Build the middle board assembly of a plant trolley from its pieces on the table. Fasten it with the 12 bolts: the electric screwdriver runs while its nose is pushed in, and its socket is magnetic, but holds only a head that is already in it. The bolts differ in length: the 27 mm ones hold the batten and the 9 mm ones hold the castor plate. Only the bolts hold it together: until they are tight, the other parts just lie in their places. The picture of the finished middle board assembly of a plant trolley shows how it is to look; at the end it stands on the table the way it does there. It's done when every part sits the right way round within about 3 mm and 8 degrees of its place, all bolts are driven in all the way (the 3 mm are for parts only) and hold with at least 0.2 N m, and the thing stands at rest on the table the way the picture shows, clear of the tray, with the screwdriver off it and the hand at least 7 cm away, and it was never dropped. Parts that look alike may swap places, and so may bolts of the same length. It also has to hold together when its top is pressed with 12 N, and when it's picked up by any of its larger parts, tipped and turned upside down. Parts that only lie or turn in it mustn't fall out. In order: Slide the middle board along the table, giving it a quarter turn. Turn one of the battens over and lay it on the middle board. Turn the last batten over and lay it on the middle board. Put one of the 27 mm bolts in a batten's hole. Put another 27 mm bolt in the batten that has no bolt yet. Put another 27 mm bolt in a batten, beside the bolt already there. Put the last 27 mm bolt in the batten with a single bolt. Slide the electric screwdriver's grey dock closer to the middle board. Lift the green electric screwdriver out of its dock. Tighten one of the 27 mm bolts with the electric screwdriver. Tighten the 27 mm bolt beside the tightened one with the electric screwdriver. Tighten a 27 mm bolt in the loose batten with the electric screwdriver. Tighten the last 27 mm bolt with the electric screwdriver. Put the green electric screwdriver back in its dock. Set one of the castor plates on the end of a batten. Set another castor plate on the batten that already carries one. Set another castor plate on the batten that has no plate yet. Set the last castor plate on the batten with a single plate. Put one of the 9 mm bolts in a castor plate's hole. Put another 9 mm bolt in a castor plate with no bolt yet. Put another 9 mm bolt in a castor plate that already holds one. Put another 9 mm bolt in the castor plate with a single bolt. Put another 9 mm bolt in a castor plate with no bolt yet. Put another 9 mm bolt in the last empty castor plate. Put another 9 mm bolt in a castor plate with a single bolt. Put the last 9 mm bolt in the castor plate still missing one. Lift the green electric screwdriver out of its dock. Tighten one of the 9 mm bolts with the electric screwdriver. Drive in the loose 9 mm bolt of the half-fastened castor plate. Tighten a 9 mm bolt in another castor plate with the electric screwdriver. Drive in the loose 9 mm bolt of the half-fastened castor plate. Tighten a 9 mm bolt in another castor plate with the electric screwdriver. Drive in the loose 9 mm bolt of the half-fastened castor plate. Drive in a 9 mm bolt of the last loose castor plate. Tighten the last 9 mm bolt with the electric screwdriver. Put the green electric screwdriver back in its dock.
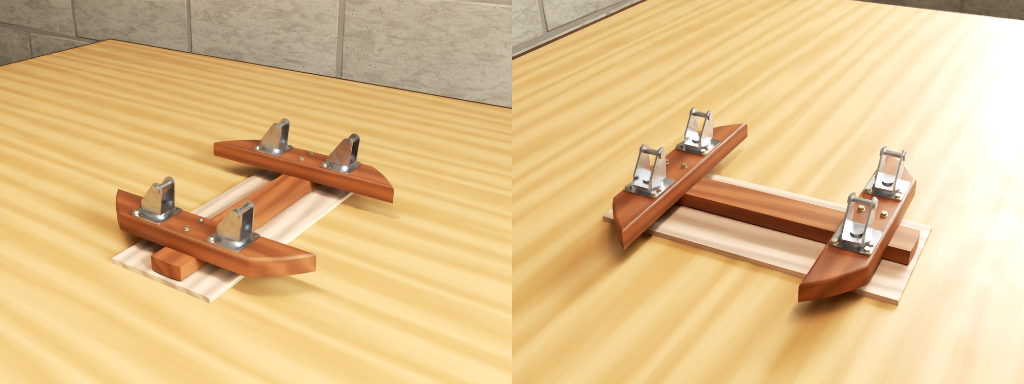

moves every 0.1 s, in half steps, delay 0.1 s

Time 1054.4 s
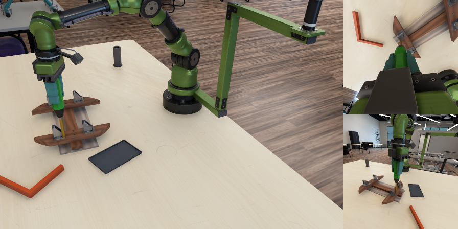C532 R415621459500600499504501600034e482556497

hold
hold
hold
hold
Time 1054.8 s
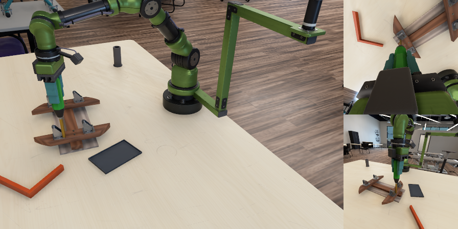C532 R415621459500600499504501600034e482556497

hold
hold
hold
hold
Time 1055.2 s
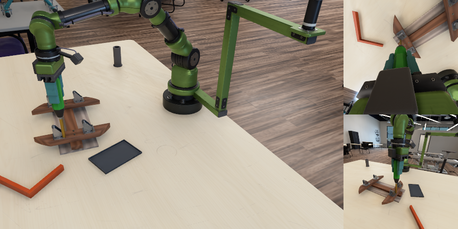C532 R415621459500600499504501600034e482556497

hold
hold
hold
hold
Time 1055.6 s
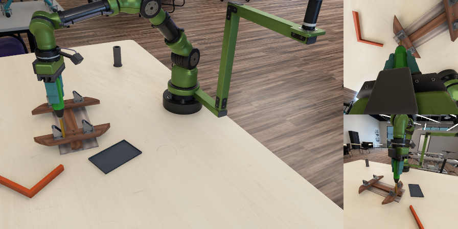C532 R415621459500600499504501600034e482556497

hold
hold
hold
hold
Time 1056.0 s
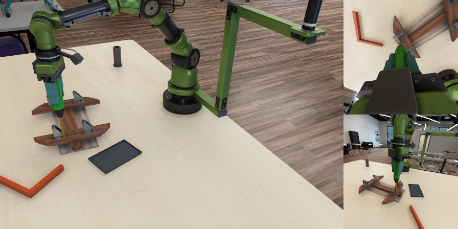C532 R415621459500600499504501600034e482556497

hold
hold
R500506500
R503500500502500504500
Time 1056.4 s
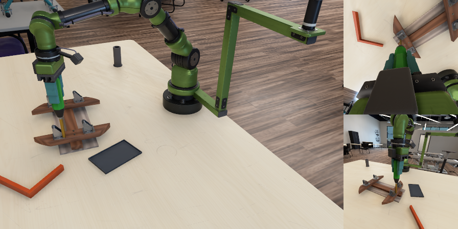C532 R415621459500600499504501600034e482556497

R512498495505500510500
R525502490510500519500
R536506486513500528500e565476490
R539508483513500530500
